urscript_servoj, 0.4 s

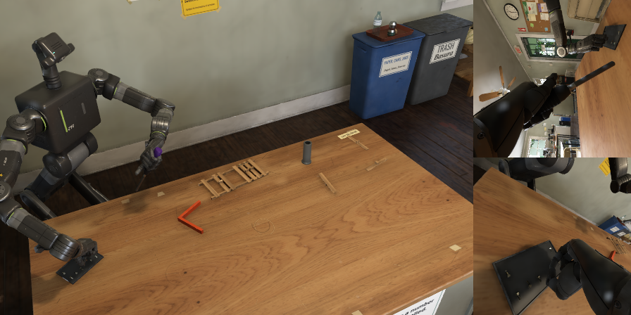R joints 68 60 -83 61 120 -88 -120, 423 -427 781, 0 0 -100, -40 92 0, 0, tips 17 40 107, 19 52 109, 7 45 63, -10 43 56, -21 42 51. L joints 66 17 -59 88 -105 34 116, 580 -117 1022, 70 -44 -56, 28 89 -35, 0, tips 64 -97 79, 21 -31 76, 5 -27 65, -11 -26 61, -29 -45 74. Torso joints 273. Base. Camera 1436 -1076 2001, -38 71 -59, 90 44 -5
servoj([1.1883, 1.0490, -1.4447, 1.0591, 2.0869, -1.5361, -2.0881]) # right
rq_move(255) # right
set_thumb([0.017, 0.040, 0.107]) # right
set_index([0.019, 0.052, 0.109]) # right
set_middle([0.007, 0.045, 0.063]) # right
set_ring([-0.010, 0.043, 0.056]) # right
set_little([-0.021, 0.042, 0.051]) # right
servoj([1.1544, 0.2954, -1.0242, 1.5296, -1.8318, 0.5864, 2.0311]) # left
rq_move(255) # left
set_thumb([0.064, -0.097, 0.079]) # left
set_index([0.021, -0.031, 0.076]) # left
set_middle([0.005, -0.027, 0.065]) # left
set_ring([-0.011, -0.026, 0.061]) # left
set_little([-0.029, -0.045, 0.074]) # left
set_torso([0.273])
set_base([0.000, 0.000, 0.0000])

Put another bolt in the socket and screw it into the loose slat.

servoj([1.1999, 1.0899, -1.4187, 1.1515, 2.0995, -1.5251, -2.0549]) # right
set_thumb([0.020, 0.057, 0.096]) # right
set_index([0.023, 0.036, 0.096]) # right
set_ring([-0.010, 0.043, 0.057]) # right
servoj([1.1567, 0.2959, -1.0241, 1.5308, -1.8320, 0.5906, 2.0368]) # left
set_thumb([0.064, -0.096, 0.080]) # left
set_index([0.021, -0.031, 0.073]) # left
set_middle([0.005, -0.029, 0.062]) # left
set_ring([-0.011, -0.028, 0.060]) # left
set_base([0.000, 0.000, -0.0002])
